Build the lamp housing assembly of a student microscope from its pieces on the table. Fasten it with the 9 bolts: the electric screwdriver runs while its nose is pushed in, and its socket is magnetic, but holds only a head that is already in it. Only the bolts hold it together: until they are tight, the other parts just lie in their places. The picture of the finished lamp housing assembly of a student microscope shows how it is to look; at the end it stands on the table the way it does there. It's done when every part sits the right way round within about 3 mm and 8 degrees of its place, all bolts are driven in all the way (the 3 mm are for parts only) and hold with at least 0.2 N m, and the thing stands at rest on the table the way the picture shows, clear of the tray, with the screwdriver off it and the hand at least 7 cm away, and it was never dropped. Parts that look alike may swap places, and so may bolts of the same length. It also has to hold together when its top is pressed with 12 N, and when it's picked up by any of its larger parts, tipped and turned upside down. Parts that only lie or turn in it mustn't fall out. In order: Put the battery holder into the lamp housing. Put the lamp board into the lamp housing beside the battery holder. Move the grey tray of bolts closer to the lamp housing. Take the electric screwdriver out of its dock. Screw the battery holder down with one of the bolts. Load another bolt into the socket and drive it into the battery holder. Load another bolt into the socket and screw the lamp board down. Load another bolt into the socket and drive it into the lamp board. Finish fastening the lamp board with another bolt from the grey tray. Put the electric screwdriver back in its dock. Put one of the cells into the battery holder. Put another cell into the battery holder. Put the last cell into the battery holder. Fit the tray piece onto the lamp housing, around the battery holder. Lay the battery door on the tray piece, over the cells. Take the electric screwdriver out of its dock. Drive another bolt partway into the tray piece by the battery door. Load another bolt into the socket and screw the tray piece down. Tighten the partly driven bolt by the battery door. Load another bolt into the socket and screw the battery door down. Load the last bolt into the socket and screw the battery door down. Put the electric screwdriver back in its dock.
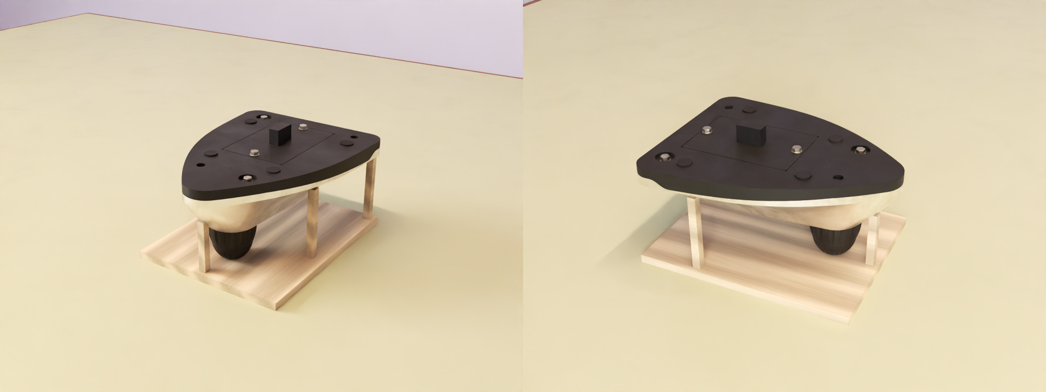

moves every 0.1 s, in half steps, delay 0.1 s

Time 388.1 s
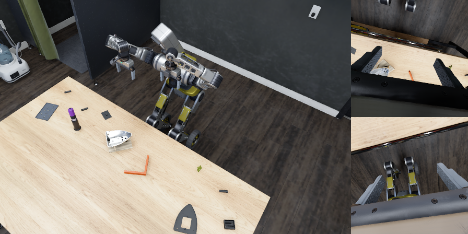C550 R430791579500600500418500557110e402769637 L502778547500600500582500443110e564757537

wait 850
R500498500 L500498500
R500490500 L500490500e500490500
R500476500e500476500 L500476500e500476500
R500466500e500464500 L500466500e500464500
R500458500e500456500 L500458500e500456500
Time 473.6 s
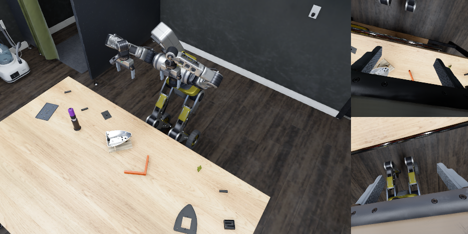C550 R430788579500600500418500557110e402767637 L502775547500600500582500443110e564754537

R500450500e498448500 L500450500e500448498
R500442500e498440500 L500442500e500440498
R500436500e496434500 L500436500e502432496
R500432500e494428498 L500432500e504424494
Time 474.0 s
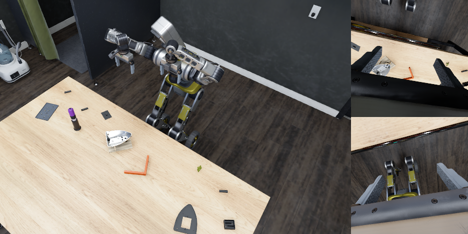C550 R430777579500600500418500557110e403756637 L501764547500600500582500443110e564743538

R500430500e488424499 L500430500e503420486
R500432500e484422499 L500432500e503418478
R500436500e478422497 L502434500e503418468
R500440500e472426493 L502438500e500420460
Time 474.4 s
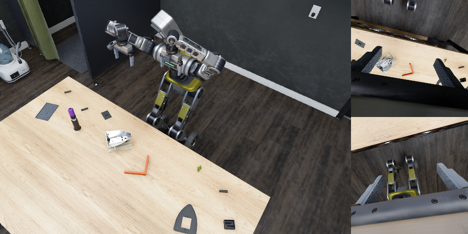C550 R430762579500600500418500557110e406742637 L501749547499600500582501443110e564730542

R500446500e466432491 L500444500e498424452
R500456500e462440490 L500454500e498432448
R500466500e462450490 L500464500e498440446
R500476500e462460490 L502474500e500452446
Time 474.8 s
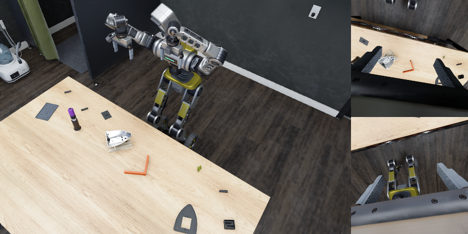C550 R430750579500600500418501557110e407730638 L501737547498600500582502443110e565718543

R500488500e466474491 L502486500e500466452
Re472484493 Le500478462
Le501486476
hold
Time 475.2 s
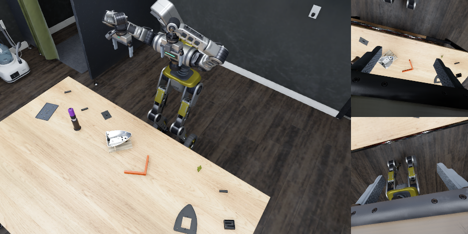C550 R430747579500600500418500557110e403725637 L502733547500600500582500443110e564713538

hold
hold
hold
hold
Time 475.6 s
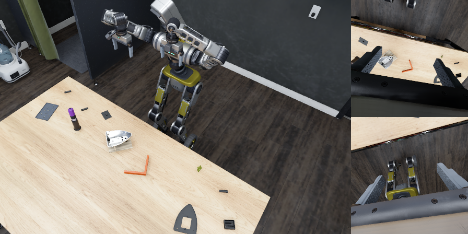C550 R430747579500600500418500557110e402725637 L502734547500600500582500443110e565712536

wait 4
L498502498
L494510490
L489524480500500502500
L485536473502502502500e495528474
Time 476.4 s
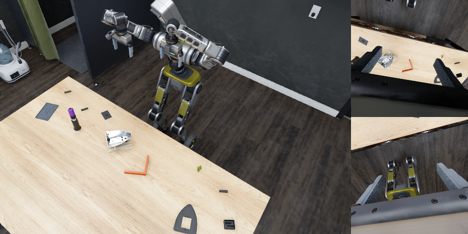C550 R430747579500600500418500557110e402724637 L501735546500600500582500443110e564713536

L483548467502502502500
L478560459500502504500e494546462
L476570455500502506500e494556458
L476580453500502506500e496564460
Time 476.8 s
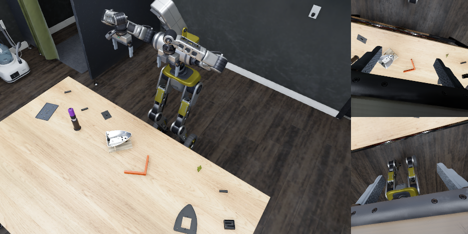C550 R430747579500600500418500557110e402724637 L496747538497600501581503442110e563720529

L478586455500504506500e498568462
L478592457500504508500e502574464
L480596459498502508500e507576470
L486600461496502508500e511578476
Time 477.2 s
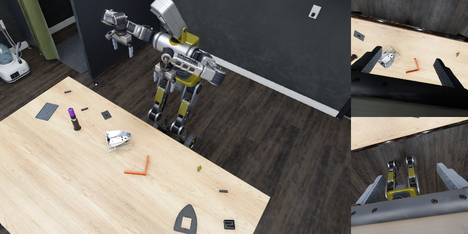C550 R430747579500600500418500557110e403724637 L492764529493600501580507440110e563736521

L491598466496502508500e515578479
L493592472496502508500e517574485
L497588478496502508500e520568491
Re500504496 L501580484496502506500e520562497
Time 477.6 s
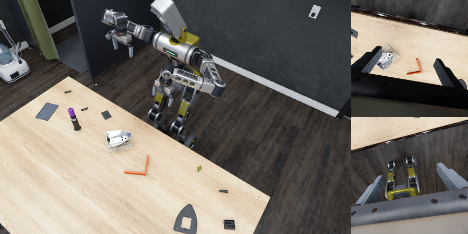C550 R430747579500600500418500557110e402724637 L489788521486599499578510438110e566753516

L503570488496502506500e520554501
Re502504498 L504560490496502504500
L504546492496502504500e514536503
Re498496502 L506536496496500504500
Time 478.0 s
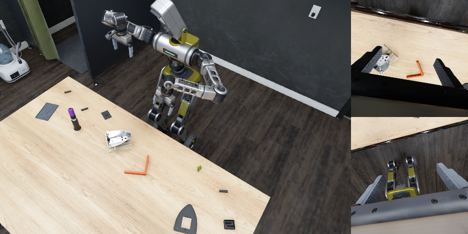C550 R430746579500600500418500557110e403725637 L490803518482598496577512437110e570764516

L504526498e508526504
L502510498
hold
hold
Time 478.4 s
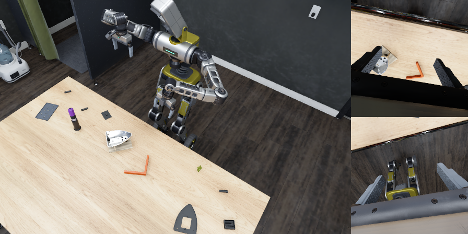C550 R430747579500600500418500557110e402724637 L491808517481598495577512437110e572769517

hold
hold
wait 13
R498508496
R492522490498500500500
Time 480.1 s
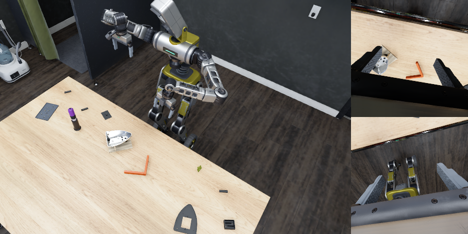C550 R430747579500600500418500557110e402724637 L491807517481598495577512437110e572769517

R485538483498500498500e484528495
R481556477496498498500
R477572473494498498500e476552493
R475584473494498498500e474564495
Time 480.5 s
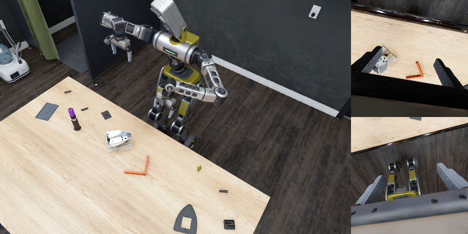C550 R427755576501600498417502556110e399729636 L491807517481598495577512437110e572769517

R475594471492498498500e474570499
R477600473490496498500e476574503
R481602479490496498500e478576509
R483600487490498500500e483574515
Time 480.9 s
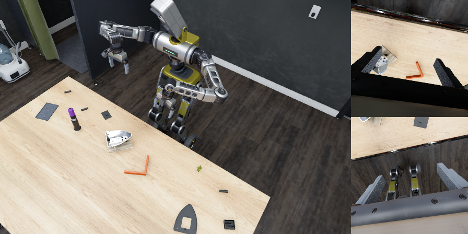C550 R423772570502600493417505555110e393745636 L491807517481598495577512437110e572769517

R488596491490496500500e487570519
R492586494490496500500e491564520
R494574498490496500500
R496560502492496502500e497544520
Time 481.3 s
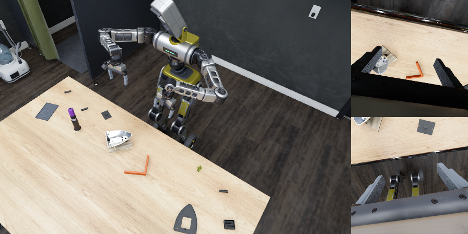C550 R419794567503599486415510552110e390760639 L491807517481598495577512437110e572770517

R498544504494498502500 Le502494500
R500530502e500524510 L500500500
R500514502498500500500 Le502492502
hold
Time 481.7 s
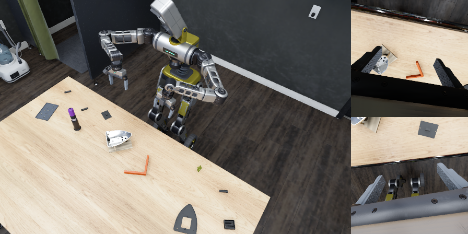C550 R418806567502598481414511549110e390767643 L491807517481598495577512437110e572768517

hold
hold
hold
hold
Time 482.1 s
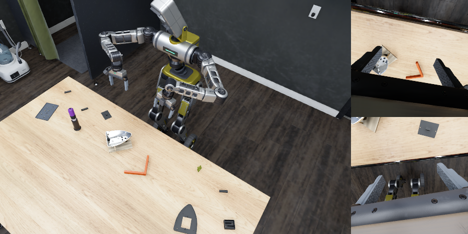C550 R419808568502598480414512549110e390768643 L491807517481598495577512437110e572769517

hold
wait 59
R494502502500504498500
R486504509502512498500
R471510521502526496496
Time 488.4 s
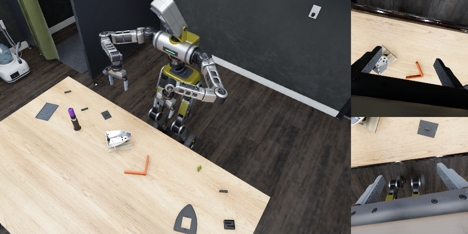C550 R418808568502598481414512550110e390768644 L491807517481598495577512437110e572769517

R451518536504542492500
R434522547506558490491
R422524553508568490500
R418526559508572490496
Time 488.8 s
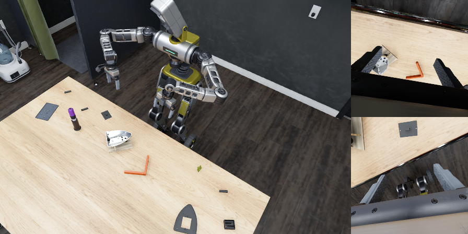C550 R406812576502599483440514579097e389769653 L491807517481598495577512437110e572769517

R418526561506574490500
R416526560506574490492
R416526560508574492500
R416526560508574492496
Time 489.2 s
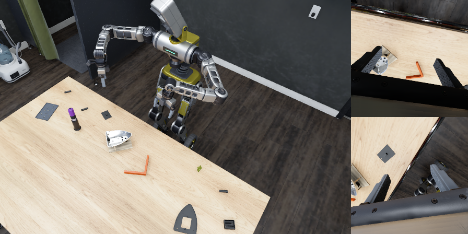C550 R387818590502599487494513599085e391769667 L491807517481598495577512437110e572769517

R416526558506574494500
R414526558506574496492
R416526558506574496500
R416524558506574496496
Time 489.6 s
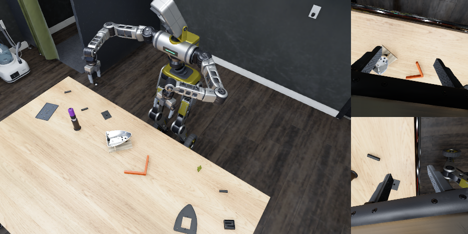C550 R371823601501600491543507590073e392768674 L491807517481598495577512437110e572769517

R416526558506574496500
R416526558506574498491
R416528560506574498500
R422526555506568500496
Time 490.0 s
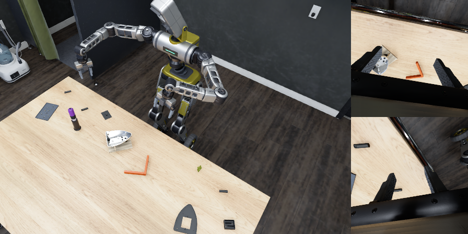C550 R352829613501600495585502552060e393769675 L491807517481598495577512437110e572769517

R430524549506562500500
R446518538504548500500
R465512523504532502500
R480506511502518502500
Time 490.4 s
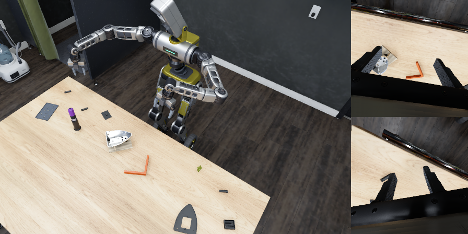C550 R336834625501600499600499504056e392771670 L491807517481598495577512437110e572769517

R492502504
hold
R500500500
hold
hold
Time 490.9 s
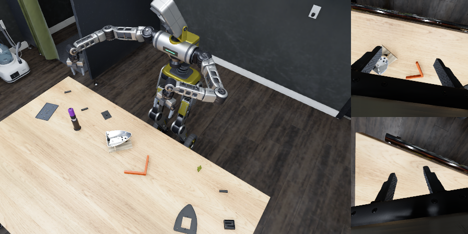C550 R334835626500600500600500499056e392772669 L491807517481598495577512437110e572769517

R500500498 B498500503
R501500488500498500500 L508500498 B489500513
R502498464500494500500 L524500495500494500500 B476499528
R507496438500490500500 L544498494500490502500 B463499544
R513496423500488500500e494500442 L554498496500488502500 B453498556
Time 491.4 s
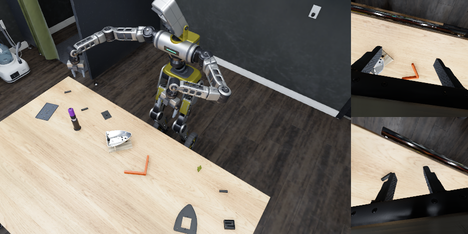C550 R336835621501600500600499503056e392772665 L497808519481598495579512439110e581769524

R517498427500488502500 L552500496500488500500e547496520 B447497564
R516498445500492502500 L538498500498492500500 B445496567
R511500470500496500500 L520498503498496500500 B447497565
R502502494 L504502500 B452497558
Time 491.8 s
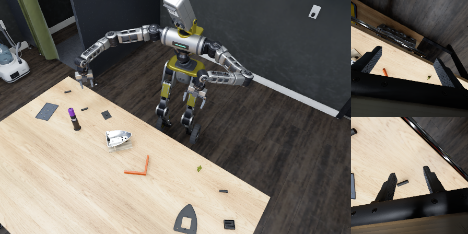C550 R360834590500600500595500532056e401772649 L543807539483598489593512465110e621768564

R491502516500502500500 L488500497502502498500 B461498547
R478504539500506500500 L470500495502506498500 B473499533
R466502555500510500500 L454500490500510500500 B487500517
R463502564500512500500 L449502486500512500500 B499500507
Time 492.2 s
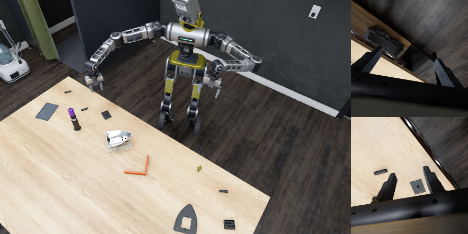C550 R375834585500600500590500544056e408772649 L564807558485598487597512478110e637769594

R470504553500510500500 L458502490500510500500 B508500508
R487502523 B516500516
R505498488500498500500 L508502500500498500500 B523500526
R517500467500494500500 L522502501500494500500 B529501534
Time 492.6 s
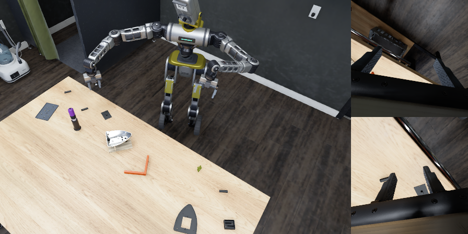C550 R371835589500600500591500541056e405771651 L559807556484598487596512475110e633770589

R520502461500492500500 L526502505502494500500 B535502542
R522500461500494500500 L526500507502494500500 B541502549
R522500463502494500500 L524500507500494500500 B547502555
R521500467502494500500 L520502509500494500500 B552503561
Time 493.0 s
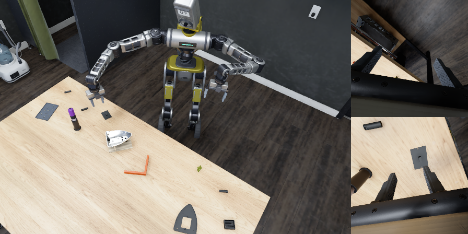C550 R385835546500600499582500557056e409772614 L576807547487598485599512491110e644769591

R521500473500494500500 L518502509500494500500 B557504566
R523500475500494500500 L518500509500494500500 B561504571
R521500479 L514500509500496500500 B564504575
R517500483500496502500 L512502507500496500500 B566505578
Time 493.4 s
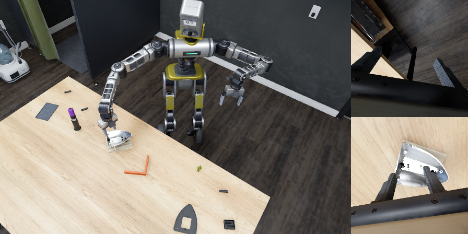C550 R417835489501600500566499575056e425773559 L601807536491598482598512516110e657769594

R515498487 L510502508 B567505579
R512498494498498500500 L508500508500498500500 B568505580
R506500496 B569505580
R502500498 L500500502 B568505579
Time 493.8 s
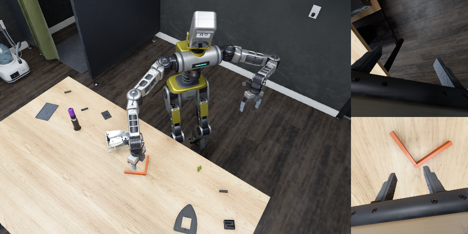C550 R466834433500600500544500590056e456773505 L632808528496598480590512541110e670769600

R502500500 B566505578
R496498504 L500500500 B564505575
R490498504 L498500496 B561504572
R484500505500502500500 L496500490500502500500 B557504567
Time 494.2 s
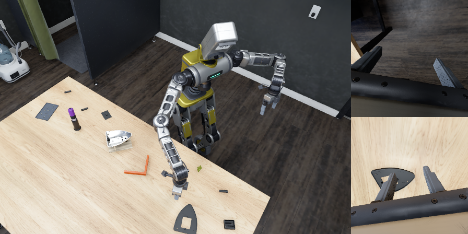C550 R523835394500600500521500598056e496773461 L661808526501598480578512562110e681769605

R478500505500504500500 L496500488500504500500 B553503562
R472500505500506500500 L496500488500504500500 B548502556
R470500503 L495500484500506500500 B542502550
R466498501500504500500 L493498480500506500500 B536502542
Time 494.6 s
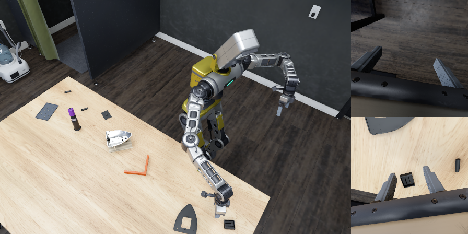C550 R565835376500600500506500600056e531773434 L681808527504598480567512573110e690769608

R464498504500506500500 L495498480500506500500 B530501535
R458500502500508500500 L495500476500506500500 B523500527
R456500500500508498500 L493500474500506500500e507496474 B516500519
R454498500500508498500 L491498472500508500500 B509500510
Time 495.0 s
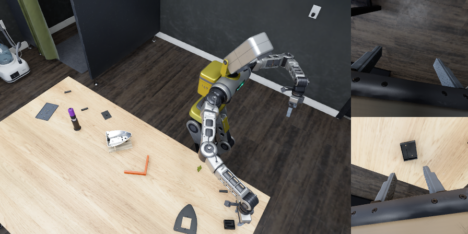C550 R593835366500600501497499600056e549772423 L696808526505598481561512578110e696770607

R454498500500506500500 L493498472500508500500
R458500500500506500500 L495500476500506500500
R470500499 L495498482
R486500501500502500500 L498500490500502498500
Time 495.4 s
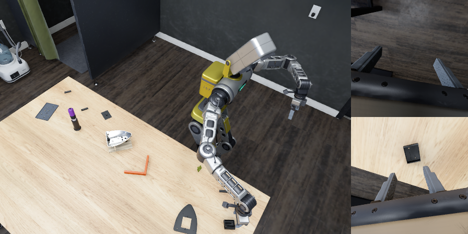C550 R588835364500600501501499600056e546771422 L697808521504598481564512576110e698769602

R496500500
hold
hold
hold
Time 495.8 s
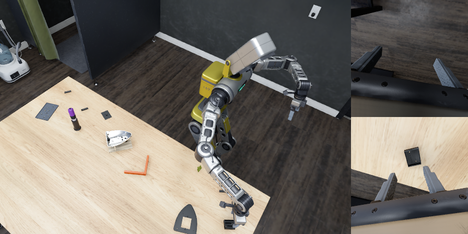C550 R586835364500600501502499600056e544770422 L697808520505598481565511575110e698770600

R500500500
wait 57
R500502500
R500510502
R502522502
R502538504
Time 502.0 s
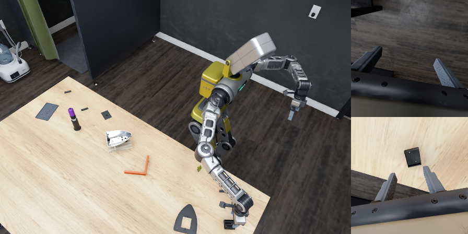C550 R586836365500600500502500600056e544771422 L697808520505598481565511576110e698770600

R504550506
R504556508
R504554506
R502540504
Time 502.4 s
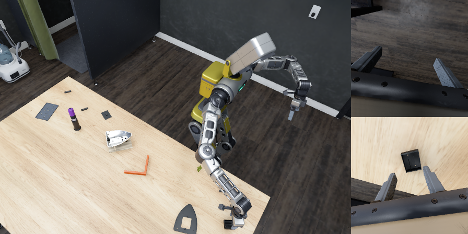C550 R587847366500600501502499600056e546774422 L697808520505598481565511576110e698770600

R502526504
hold
hold
hold
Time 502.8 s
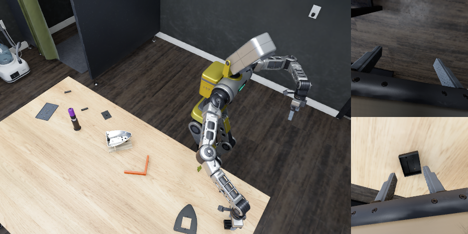C550 R587852366500600501502499600056e547776422 L697808520505598481565511576110e698770600

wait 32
R500502500
R498506502
R498514504
R498526504
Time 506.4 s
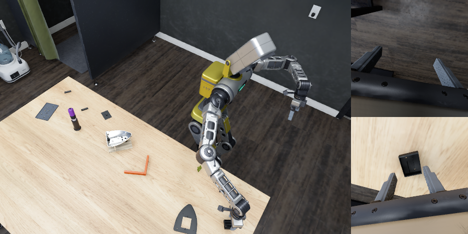C550 R587852366500600501502499600056e547777422 L697808520505598481565511576110e698770600

R498536504500498500500
R498538504
R500532502
R500522500
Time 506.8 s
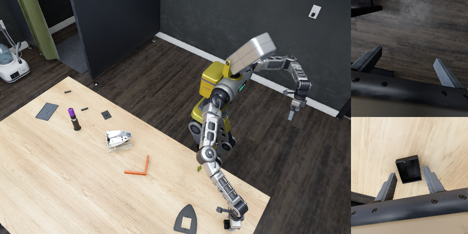C550 R587858367500600501501499600056e548779423 L697808520505598481565511576110e698770600

R502512500
R500506500
R498504500
hold
